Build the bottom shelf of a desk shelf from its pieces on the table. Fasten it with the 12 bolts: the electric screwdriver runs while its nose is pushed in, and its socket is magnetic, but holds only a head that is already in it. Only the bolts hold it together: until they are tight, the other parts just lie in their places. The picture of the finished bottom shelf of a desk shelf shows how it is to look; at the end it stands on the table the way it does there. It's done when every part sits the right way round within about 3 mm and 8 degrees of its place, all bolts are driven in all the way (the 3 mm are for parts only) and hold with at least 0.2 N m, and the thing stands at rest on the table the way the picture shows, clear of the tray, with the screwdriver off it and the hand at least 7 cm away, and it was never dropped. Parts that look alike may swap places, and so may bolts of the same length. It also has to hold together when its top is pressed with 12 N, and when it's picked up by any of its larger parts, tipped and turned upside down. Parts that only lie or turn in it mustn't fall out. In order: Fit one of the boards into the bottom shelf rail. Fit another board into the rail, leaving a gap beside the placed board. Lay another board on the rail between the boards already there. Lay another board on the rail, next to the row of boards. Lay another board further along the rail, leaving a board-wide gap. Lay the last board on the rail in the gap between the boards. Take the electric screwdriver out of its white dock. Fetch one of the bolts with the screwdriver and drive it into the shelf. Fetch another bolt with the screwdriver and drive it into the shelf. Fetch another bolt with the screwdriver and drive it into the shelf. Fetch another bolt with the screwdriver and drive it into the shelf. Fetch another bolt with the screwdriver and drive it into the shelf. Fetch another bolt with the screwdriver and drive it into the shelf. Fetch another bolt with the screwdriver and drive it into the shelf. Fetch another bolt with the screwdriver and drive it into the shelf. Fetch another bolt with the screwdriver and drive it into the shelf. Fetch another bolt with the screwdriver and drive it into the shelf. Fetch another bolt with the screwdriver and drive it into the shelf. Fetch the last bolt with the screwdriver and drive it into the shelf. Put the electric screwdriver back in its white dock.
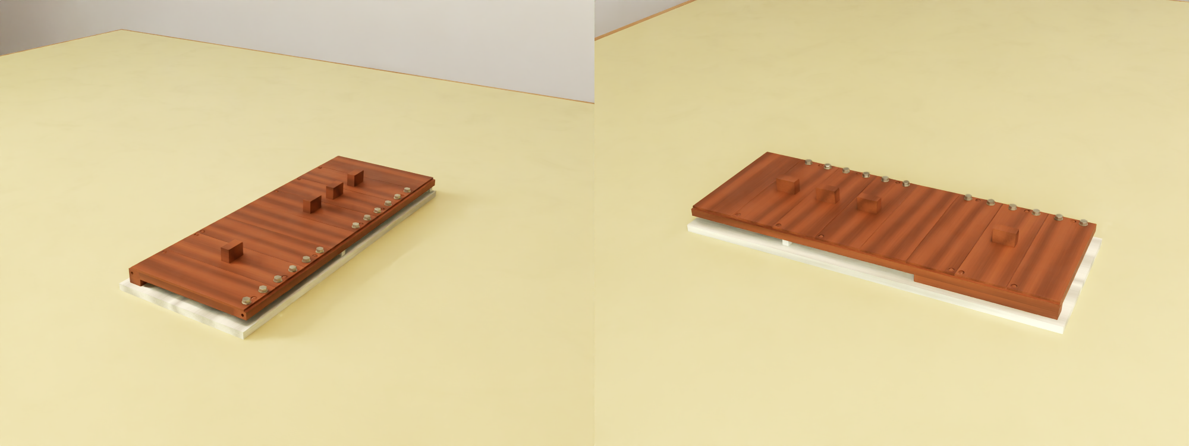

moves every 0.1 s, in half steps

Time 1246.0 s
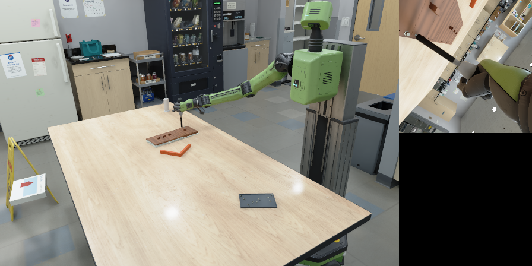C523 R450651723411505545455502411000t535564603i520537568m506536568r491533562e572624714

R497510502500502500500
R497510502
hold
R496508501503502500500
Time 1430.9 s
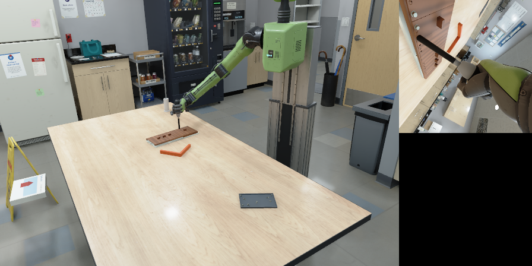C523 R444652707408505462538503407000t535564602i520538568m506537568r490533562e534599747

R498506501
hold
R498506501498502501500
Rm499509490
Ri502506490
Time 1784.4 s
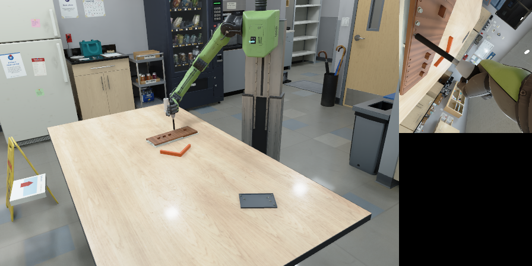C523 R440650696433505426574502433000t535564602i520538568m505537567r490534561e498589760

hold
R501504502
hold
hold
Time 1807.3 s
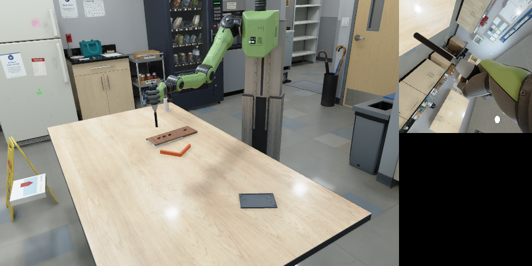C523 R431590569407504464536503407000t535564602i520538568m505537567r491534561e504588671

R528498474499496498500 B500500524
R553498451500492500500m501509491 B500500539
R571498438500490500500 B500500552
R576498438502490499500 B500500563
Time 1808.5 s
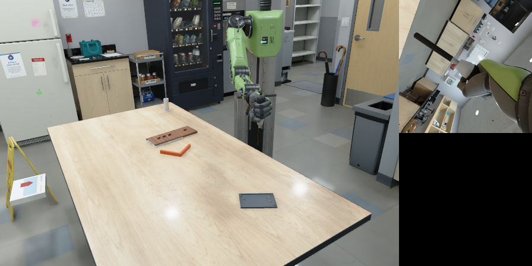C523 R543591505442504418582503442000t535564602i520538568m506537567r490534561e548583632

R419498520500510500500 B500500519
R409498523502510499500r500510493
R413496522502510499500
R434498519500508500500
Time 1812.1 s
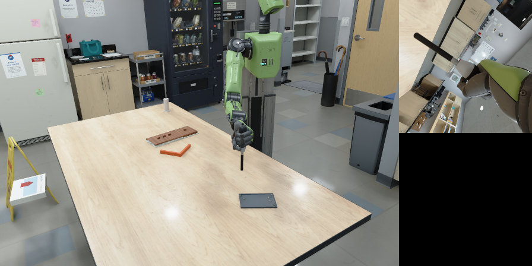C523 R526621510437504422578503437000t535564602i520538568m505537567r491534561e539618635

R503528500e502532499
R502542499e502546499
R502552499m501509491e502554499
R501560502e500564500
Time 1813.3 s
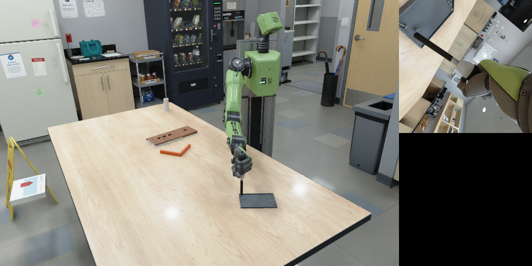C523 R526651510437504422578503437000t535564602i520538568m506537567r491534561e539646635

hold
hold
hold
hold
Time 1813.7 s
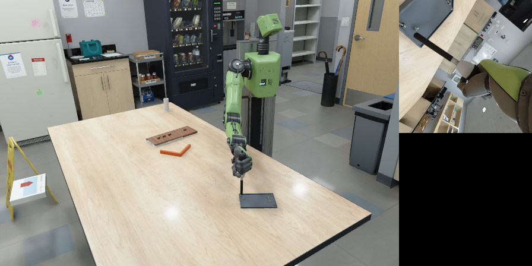C523 R526650510437504422578503437000t535564602i520538568m505537567r491534561e539647635

hold
hold
hold
hold
Rm500509491
hold
hold
Rr498509493
hold
hold
hold
hold
Rr500510493
Rm501509491
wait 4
Ri500507490
Rm500509490
hold
hold
Rm499509490
hold
hold
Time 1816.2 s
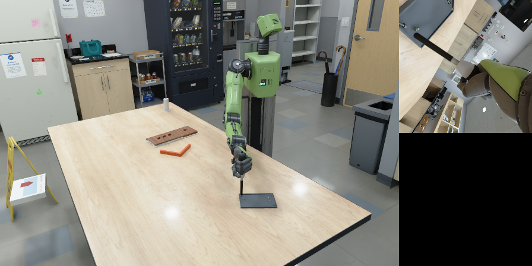C523 R526651510437504422578503437000t535564602i520538568m505537567r491534561e539647635

Rr499509492
Ri501506490
hold
Rm500509491
hold
hold
hold
hold
hold
Rr499510493
Ri501507490m501509491
hold
hold
hold
hold
hold
Rm500509491
hold
hold
hold
Rm499509491
hold
hold
hold
hold
hold
hold
Rm500509490
hold
hold
hold
hold
hold
Rm501509491
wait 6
Rm500509490
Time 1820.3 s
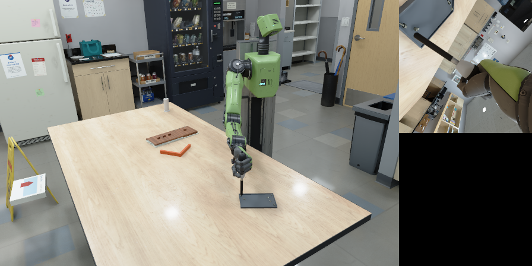C523 R526651510437504422578503437000t535564602i520538568m506537567r490534561e539647635

R500500497
R502506486i502507490
R502510480m499509491
R503508485502500499500
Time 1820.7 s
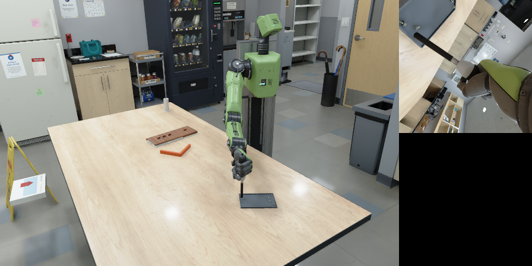C523 R526652507437504422578503437000t535564602i521538568m505537567r490534561e539645633

hold
Ri501507490
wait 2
Rr500510492
hold
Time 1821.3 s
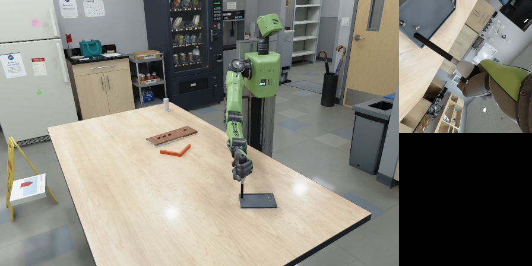C523 R526652507437504422578503437000t535564602i520538568m505537567r491534561e540644632

hold
Ri500507490m500509490
hold
hold
hold
Rr499510493
hold
hold
hold
Rm501509491
Ri501507490
hold
hold
hold
Rr498509493
Rm500509491
hold
hold
Rm499509491
hold
Rr500510493
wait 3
Rm500509490
Rr499509492
hold
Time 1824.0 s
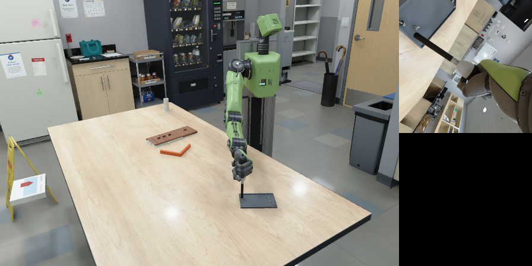C523 R526652507437504422578503437000t535564602i520538568m505537567r491534561e540644632

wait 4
Rm501509491
Ri502507490
hold
hold
hold
Rr499510493
Ri501507491m500509491
hold
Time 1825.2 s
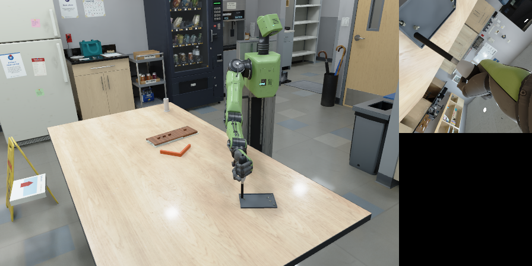C523 R526652507437504422578503437000t535564602i521538568m506537567r491534561e540644632

hold
Ri500507490m499509490
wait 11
Ri501506490m501509490
hold
hold
hold
hold
hold
Rm500509491
hold
hold
hold
hold
Rm499509490
hold
hold
hold
hold
hold
hold
hold
Rm500509491
hold
hold
R507500502
R517502502502498499500
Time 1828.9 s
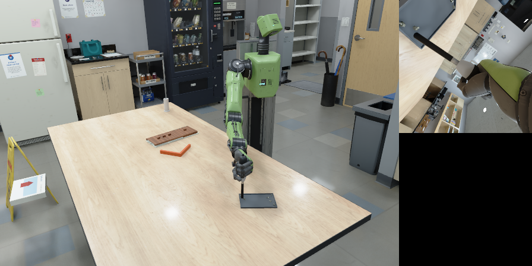C523 R527653507437504422578503437000t535564602i520538568m505537567r491534561e540644632

R518502501m501509490
R511502501
R503502500500500500500
R501504502
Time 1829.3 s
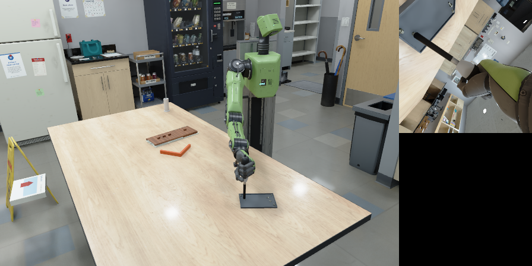C523 R529653507438504422578503438000t535564602i520538568m506537567r491534561e541644632

R500502500
R500504500r499509492
R502504496
R505504491m500509491
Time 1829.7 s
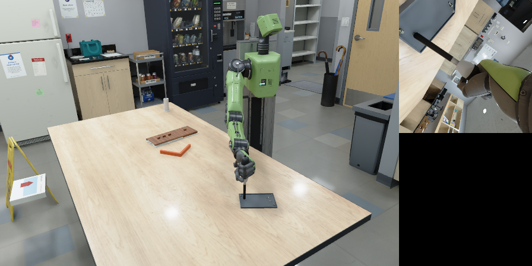C523 R529654507438504422578503438000t535564602i520538568m506537567r490534561e541644632

R507502489
R504500495500500500500
R502498499
R501496502m499509491
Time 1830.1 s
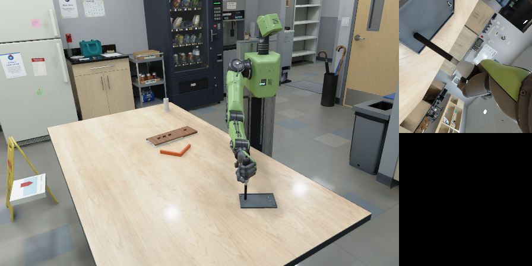C523 R530654505438505422579503438000t535564602i520538568m506537567r490534561e542642631

R500494500
R500492500
R493490501
R483490501499502498500
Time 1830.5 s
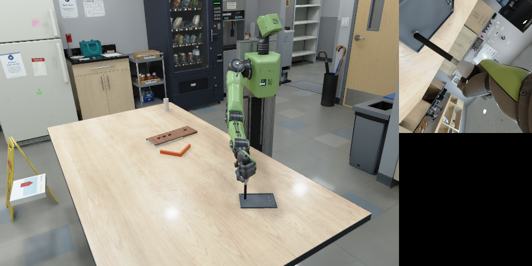C523 R529653505438504422578503438000t535564602i520538568m505537567r490534561e542642631

R482494499r500510493
Rm500509491
hold
hold
hold
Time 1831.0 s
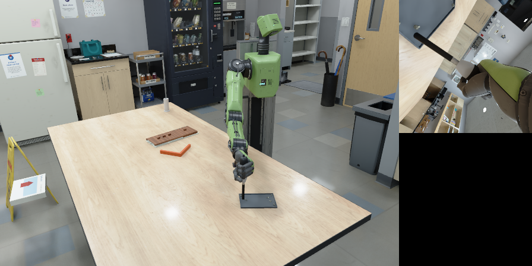C523 R527652505437504422578502437000t535564602i520538568m505537567r491534561e540642630

hold
hold
hold
Rm501509490
Rr499510493
hold
hold
hold
hold
Rm500509491
hold
Rr498509492
hold
Rm499509490
hold
hold
hold
hold
Rr500510493
Rm500509491
hold
hold
hold
hold
hold
hold
hold
Rm501509491
hold
hold
hold
hold
hold
Rm500509490
hold
hold
Rm499509491
hold
hold
hold
Rr499509493
hold
hold
hold
Rm500509490
hold
hold
hold
hold
hold
hold
hold
Rm501509491
hold
hold
hold
hold
Rm500509490
hold
hold
Ri501507491
hold
Rm499509490
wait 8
Rm500509491
hold
Ri501506490
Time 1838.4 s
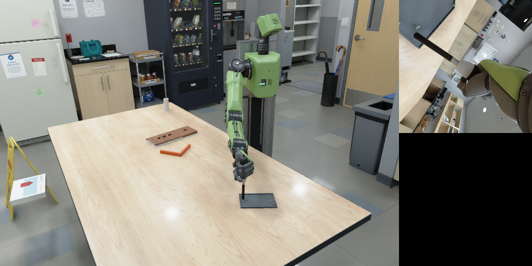C523 R527652505437504422578503437000t535564602i520538568m505537567r491534561e540642630

hold
hold
hold
Rm501509490
hold
hold
hold
hold
Rm500509490
hold
hold
hold
Rm499509490
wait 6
Rr499509492
hold
hold
Rm500509491
Ri500507490
hold
hold
Rr499510493
hold
Rm501509491
hold
hold
Ri501506490
R501490502
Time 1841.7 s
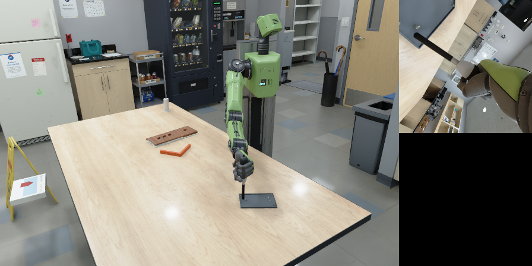C523 R527652505437504422578503437000t535564602i520538568m506537567r490534561e540642630

R498482501
R482478504503502500500m500509490
R462480504507506502500
R436478509510510503500
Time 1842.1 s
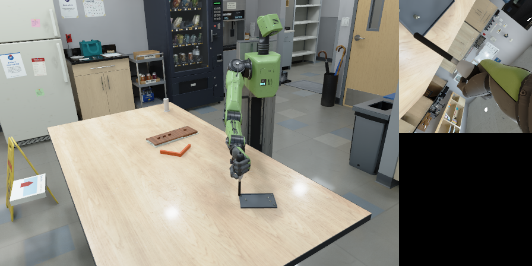C523 R522648506435505424576505435000t535564602i520538568m506537567r490534561e538642631

R415476515511512504500
R405480521514514505500
R403486525516516505500
R405492528518516504500m499509491
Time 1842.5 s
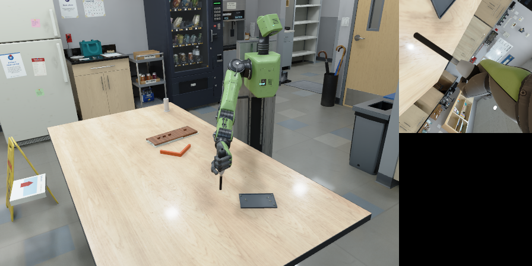C523 R504645510428509431569514429000t535564602i520538568m506537567r490534561e529640632

R408496531518516504500
R407500537519516505500
R409500540519516505500
R410504544521518504500
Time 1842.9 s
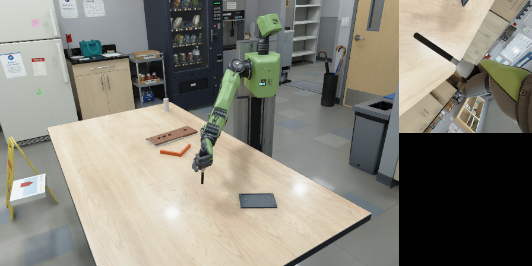C523 R482646519419515443559527424000t535564602i520538568m505537567r490534561e520639634

R412506546521518504500
R415508551521518504500
R419510553521518504500m500509490
R422512556522518503500i501507490
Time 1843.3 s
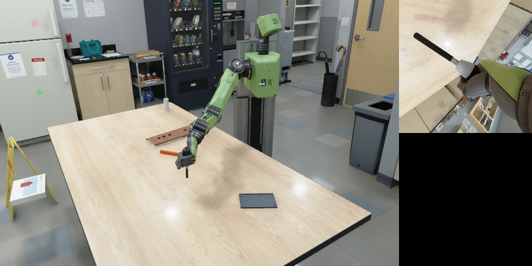C523 R464648530412519457547541422000t535564602i520538568m505537567r490534561e512637637

R423514560522518503500
R425514563522518503500
R426514565521518501500
R429516565521520501500
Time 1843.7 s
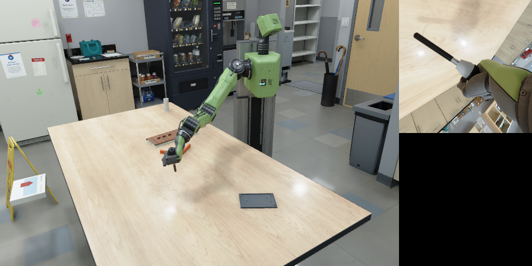C523 R447652543407523472536554424000t535564602i520538568m505537567r490534561e504636642

R432518566521520501500
R436518570523520500500m501509490
R437518575523520500500
R439516575521520501500
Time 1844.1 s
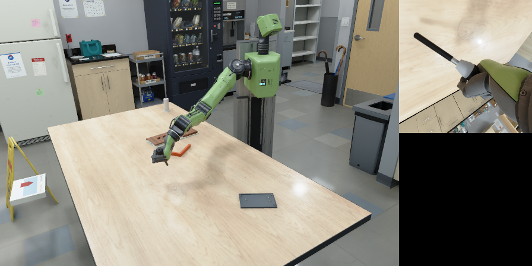C523 R433656559404524489524566429000t535564602i520538568m506537567r490534561e498634646

R441514577521520501500
R443514577521520501500
R445514579521520501500
R449516581520522500500
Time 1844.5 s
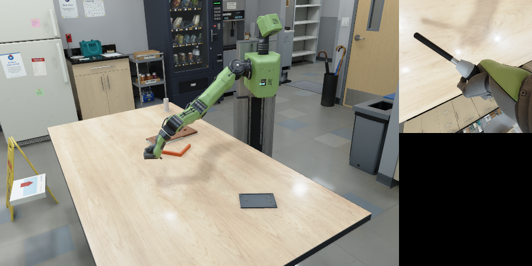C523 R421660576403523507514577437000t535564602i520538568m506537567r490534561e492633651

R451514584520522500500m500509491
R460512572517520499500r500510492
R470506556513514500500
R485502532507508499500
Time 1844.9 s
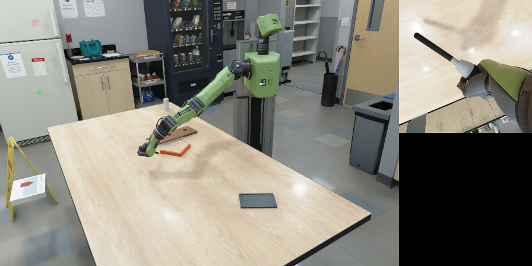C523 R413662590404521521506583445000t535564602i520538568m506537567r491534561e488631656

R496500511m499509490
R501498502500502497500
R502498499
hold
hold
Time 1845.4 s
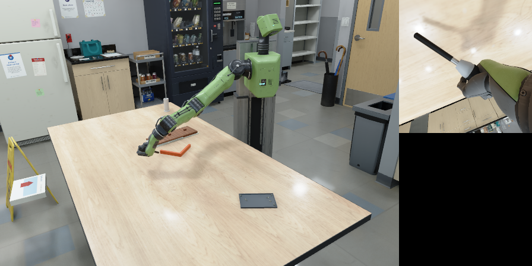C523 R413662591405521523505584446000t535564602i520538568m505537567r491534561e487631656

hold
Rr499510493
Rm500509491 B500500502
R510498490499496498500 B500500512
R528496471498492497500 B500500528
R551494448498486494500 B500500545
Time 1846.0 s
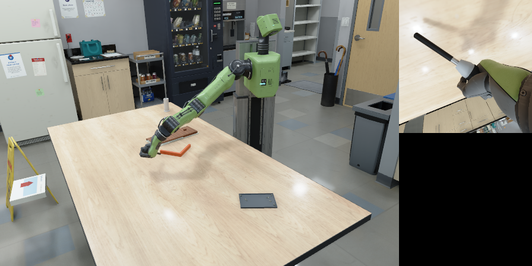C523 R419662583404522517509583445000t535564602i520538568m505537567r491534561e490632652

R566494438497482492500 B500500557
R567494443497482492500r498509492 B500500566
R558496457498484494500 B500500572
R542496472499488496500 B500500572
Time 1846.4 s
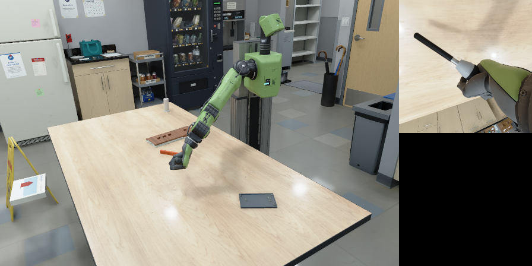C523 R455662549404525491527582449000t535564602i520538568m505537567r490534561e510634631

R522498486 B500500568
R499498498499500498500 B500500560
R477500510500506500500 B500500549
R454500518500510503500r500510493 B500500535
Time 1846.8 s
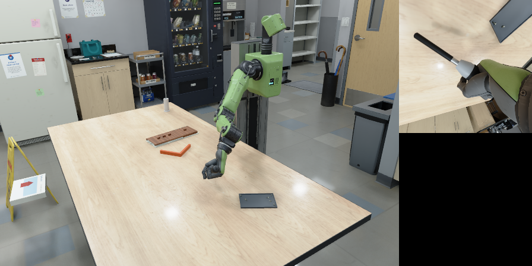C523 R495662524408526469538582456000t535564602i520538568m505537567r490534561e527634618

R436502525500514503500 B500500519
R421502529501518504500 B505500505
R425502528501516504500m501509490 B518500499
R445502520501512504500 B534500498
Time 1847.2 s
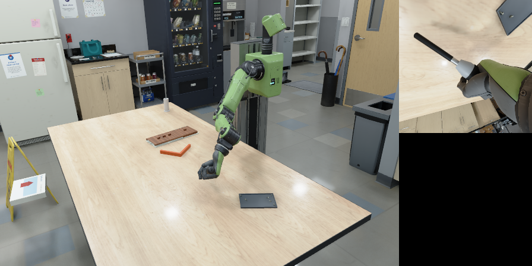C523 R487662525405522477530583453000t535564602i520538568m506537567r491534561e526632616

R478504504501506502500 B547500500
R496502498 B553500500
B551500500
B542500499
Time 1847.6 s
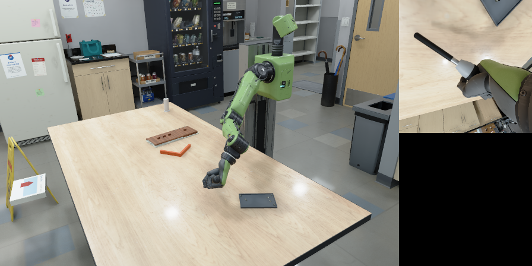C523 R495663508404520480528584453000t535564602i520538568m506537567r491534561e535631599

R498496504500500497500m500509491 B528500499
B511500502
R512494499500498497500 B501500514
R541492488498490494500m499509490 B498500532
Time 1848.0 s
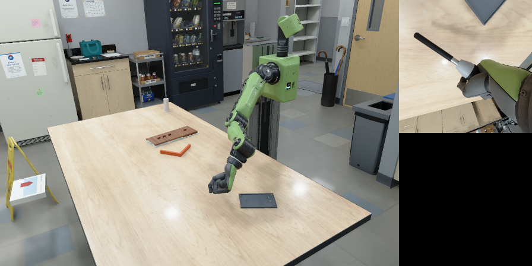C523 R499663502404521480528584453000t535564602i520538568m506537567r491534561e540631592

R576494471499482493500 B499500548
R589498468501482492500 B500500554
R561496483501488494500 B501500547
R506496501499498498500r499509492 B500500531
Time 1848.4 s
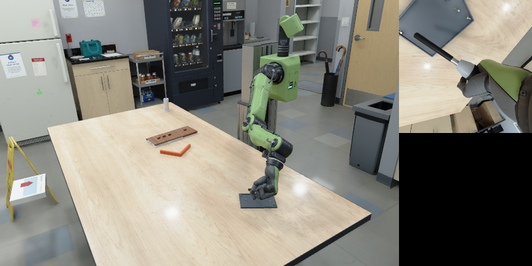C523 R540662486412525458542582461000t535564602i520538568m505537567r491534561e560633583

R449500509500510503500
R419502513500516503500
R425502511501516504500
R455502507500510503500m500509491
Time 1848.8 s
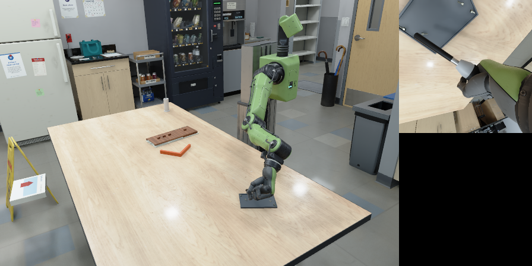C523 R536662486410522461538583459000t535564602i520538568m505537567r491534561e558631582

R481498505
Rr499510493
hold
hold
hold
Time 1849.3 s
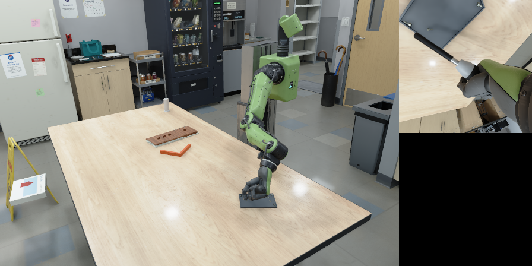C523 R532662487409521464535584458000t535564602i520538568m505537567r491534561e556631583

hold
R501498502
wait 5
R502502499m501509491
R500510497
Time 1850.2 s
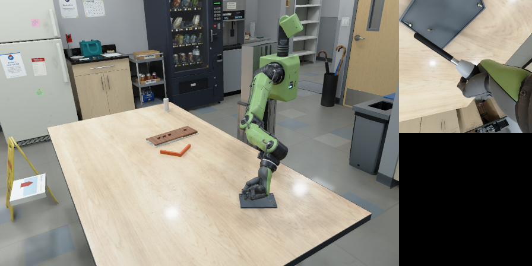C523 R532663487409520464535584458000t535564602i520538568m506537567r491534561e556631583

R500520497500498497500
R503526498500498497500
R504524499502498496500
Rm500509491
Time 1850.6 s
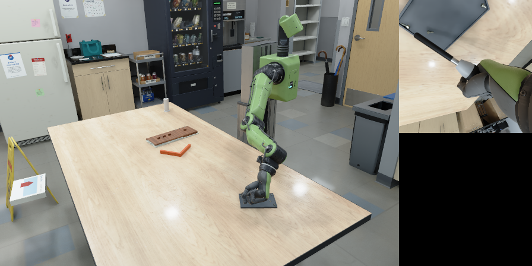C523 R532668487409522464537583458000t535564602i520538568m506537567r491534561e557632583

hold
hold
hold
Rm499509491
hold
hold
hold
hold
hold
hold
hold
Rm500509490
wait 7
Rm501509491
Ri502506490
hold
hold
hold
Ri501506490
Rm500509490
hold
Ri500506490m499509490
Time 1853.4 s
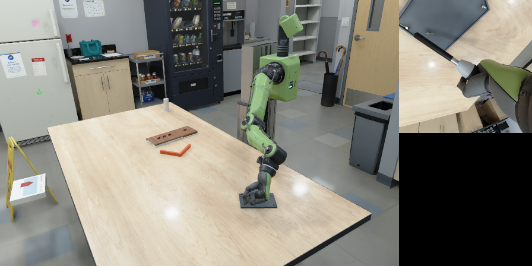C523 R532668487410522463537583459000t535564602i520538568m505537567r491534561e557632583

hold
hold
hold
hold
hold
hold
hold
Rm500509491
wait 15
Rm501509491
hold
hold
hold
hold
hold
Rm500509490
hold
hold
Ri501507490
hold
R503500500499498498500m499509491
R504502502497498500500
R504506505497498500500
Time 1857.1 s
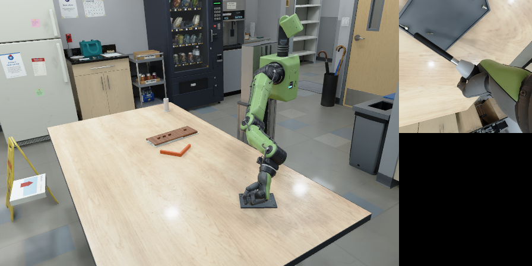C523 R532668487410521463537583458000t535564602i520538568m505537567r491534561e557633584

R502508503
R501512502
R500512500
R500510500
